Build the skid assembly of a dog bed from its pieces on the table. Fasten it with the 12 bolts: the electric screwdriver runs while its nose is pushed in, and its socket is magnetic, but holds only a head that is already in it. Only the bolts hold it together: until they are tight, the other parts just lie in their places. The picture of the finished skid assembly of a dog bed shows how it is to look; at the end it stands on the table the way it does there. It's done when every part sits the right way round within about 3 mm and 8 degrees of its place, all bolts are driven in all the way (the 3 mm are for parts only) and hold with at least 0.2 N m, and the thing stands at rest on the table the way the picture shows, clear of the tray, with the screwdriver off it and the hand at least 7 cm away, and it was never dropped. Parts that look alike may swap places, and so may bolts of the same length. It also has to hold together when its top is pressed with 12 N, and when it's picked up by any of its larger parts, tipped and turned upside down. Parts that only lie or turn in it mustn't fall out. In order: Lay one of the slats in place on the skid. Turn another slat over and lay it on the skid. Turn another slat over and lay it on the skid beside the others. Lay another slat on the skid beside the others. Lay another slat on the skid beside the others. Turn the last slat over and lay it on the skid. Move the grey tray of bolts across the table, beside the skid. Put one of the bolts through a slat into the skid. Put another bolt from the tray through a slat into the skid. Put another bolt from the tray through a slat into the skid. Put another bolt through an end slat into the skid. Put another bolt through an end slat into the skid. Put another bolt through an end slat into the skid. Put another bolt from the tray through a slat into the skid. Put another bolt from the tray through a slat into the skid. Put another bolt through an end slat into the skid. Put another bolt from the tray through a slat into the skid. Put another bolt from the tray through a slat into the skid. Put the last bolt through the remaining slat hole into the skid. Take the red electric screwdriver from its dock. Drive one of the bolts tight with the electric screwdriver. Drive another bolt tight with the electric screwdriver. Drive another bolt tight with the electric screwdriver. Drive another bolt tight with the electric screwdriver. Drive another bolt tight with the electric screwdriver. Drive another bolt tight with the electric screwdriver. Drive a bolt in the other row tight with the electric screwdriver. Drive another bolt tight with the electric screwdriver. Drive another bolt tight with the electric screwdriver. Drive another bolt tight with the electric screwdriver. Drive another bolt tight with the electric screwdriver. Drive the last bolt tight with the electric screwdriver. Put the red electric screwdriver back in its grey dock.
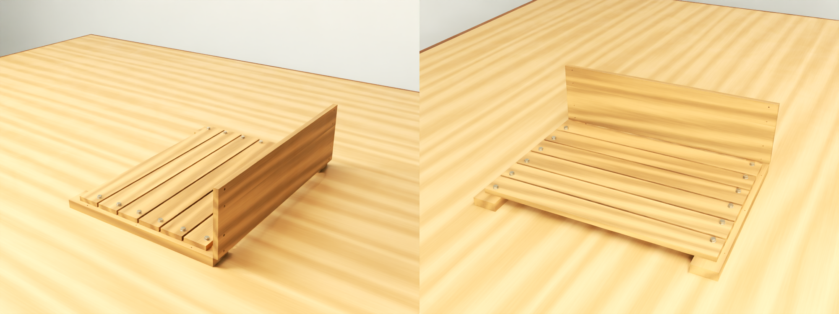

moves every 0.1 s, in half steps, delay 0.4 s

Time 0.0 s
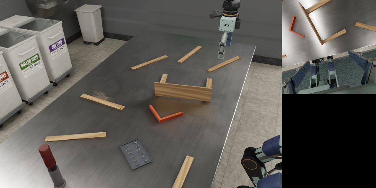C536 R594639521501600500546499589138e642539454

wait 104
R500504500
R500514500e500514500
R500528500e500530500
R500536500e501538498
R500530500e501532498
R500514500
hold
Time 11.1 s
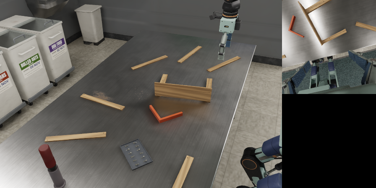C536 R594643521501600500546499589138e642542454

hold
hold
hold
hold
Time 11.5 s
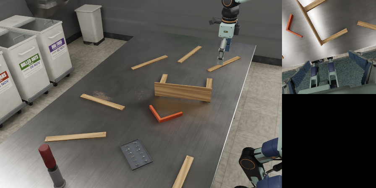C536 R594646521501600500546499589138e642546454

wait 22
B503500500
B514500500
B525500500
B529500500
B520500500
hold
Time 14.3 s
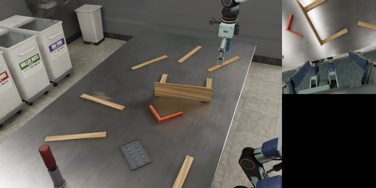C536 R594646521501600500546499589138e642546454

hold
hold
hold
hold
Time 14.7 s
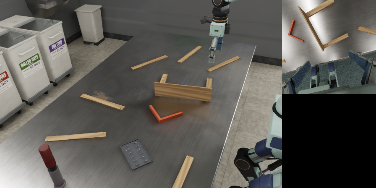C536 R584647526501600500546499589138e633546459

hold
hold
hold
hold
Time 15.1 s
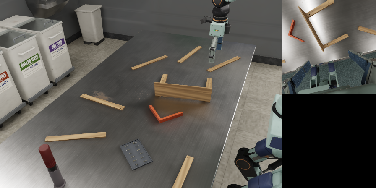C536 R585646525501600500546499589138e633546459

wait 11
R496502488500496500460
R486504466500488500460
R475510441500480500460
R468518424500474500460
R463524414500470500460
R459528408500468500460
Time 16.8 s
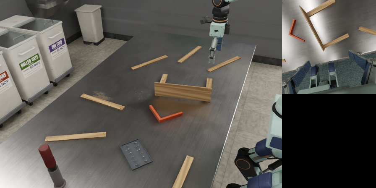C536 R584647523501600500544499590133e633546458

R458532404500468500466
R457536401500468500500
R458534404497468501500
R458534406497466501500
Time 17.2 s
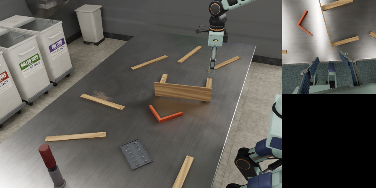C536 R575652504501600501522499598066e635545452

R457534408497466501500
R460538406500468500500
R459540408500468500500
R457540408497468501500
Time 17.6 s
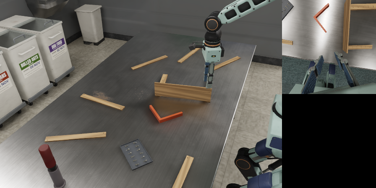C536 R566659483501600501497499600047e634545449

R458540406497468501500
R458540406497468501500
R456540405499468502500
R455542407499468502500
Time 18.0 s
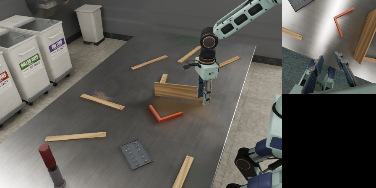C536 R557668463501600502473499596047e627546450

R458544406497466501500
R458544410497468501500
R460544411499468502500
R462542407499468502500
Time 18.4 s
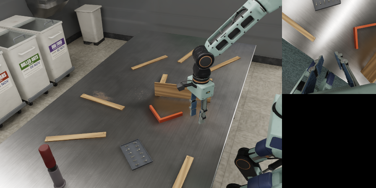C536 R548677442500600502450499587047e614550450

R460542406499468502500
R458544410499470502500
R459546415497470501500
R463542422497472501500
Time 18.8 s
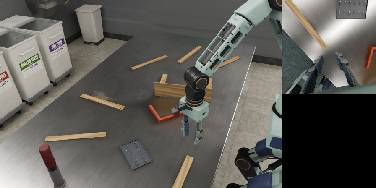C536 R539686422500600501430499572047e599557447

R468538432499476502500
R476534446499482502500
R485530463499488502500
R492524485499494502500
